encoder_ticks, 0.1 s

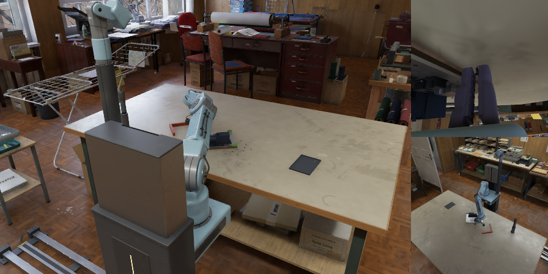R joints -21 77 47 39 -105 110 82, 683 308 784, 14 -43 -89, 92 40 -5, 6. Torso joints 432. Base. Camera -696 -570 1543, 75 49 -44, 54 -84 -2
1814,2922,2581,2497,851,3298,2982,6,432,0,0,2048

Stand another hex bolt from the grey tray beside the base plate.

1828,2920,2612,2517,825,3297,3006,0,428,0,0,2048
